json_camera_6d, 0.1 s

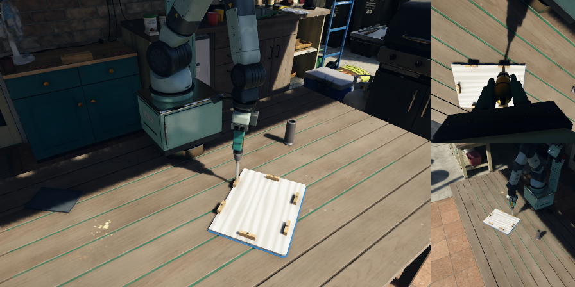R 71 -2 957, -8 83 56, 21 -53 82, 32. Camera 697, 1 -84 -55
{"arm": {"position": [0.071, -0.002, 0.957], "rotation": [-0.974, -0.185, 0.133, 0.213, -0.532, 0.820], "gripper": 0.032}}

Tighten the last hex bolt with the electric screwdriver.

{"arm": {"position": [0.071, 0.000, 0.959], "rotation": [-0.974, -0.186, 0.133, 0.213, -0.534, 0.818], "gripper": 0.001}}
